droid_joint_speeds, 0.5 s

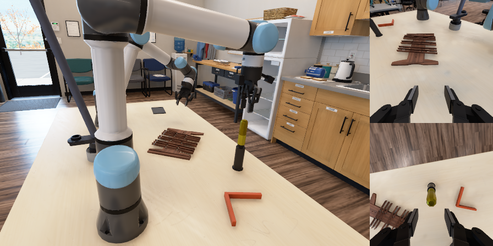R joints -2 2 97 99 90 8, 566 -300 293, 1 0 -100, -17 -98 0, 51. L joints -16 24 96 75 65 23, 540 315 133, -49 -59 -65, -77 64 0, 50. Camera 38 -926 521, 36 85 -37, 92 -38 3

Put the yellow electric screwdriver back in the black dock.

[0.00, 0.00, -0.04, -0.04, 0.00, 0.00, 0.41, 0.00, 0.00, 0.00, 0.00, 0.00, 0.00, 0.41]
